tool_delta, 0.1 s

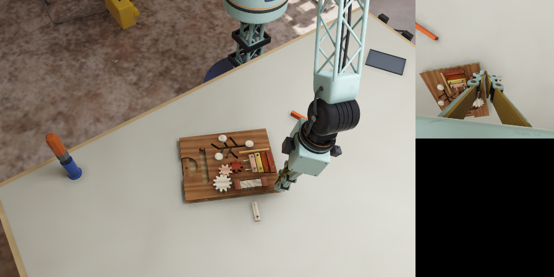R 209 999 495, -19 98 -2, -17 -5 -98, 6. Base. Camera 1103, -1 83 55, 100 1 0

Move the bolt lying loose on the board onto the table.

R513508505495497482497 B500500500
